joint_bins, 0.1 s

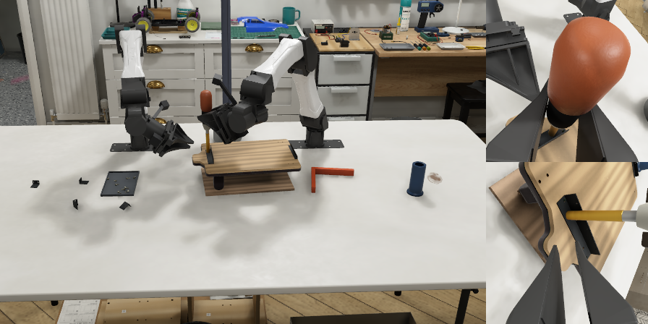R joints 7 2 121 45 36 22, 301 -122 121, 2 82 -58, 15 57 81, 17. L joints 35 28 80 68 27 97, 294 -75 206, -49 -74 -46, -85 53 5, 29. Camera 1876 -40 835, -90 5 -44, 5 100 0

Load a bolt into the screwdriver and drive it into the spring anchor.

128 128 128 128 128 128 57 128 128 128 128 128 128 65
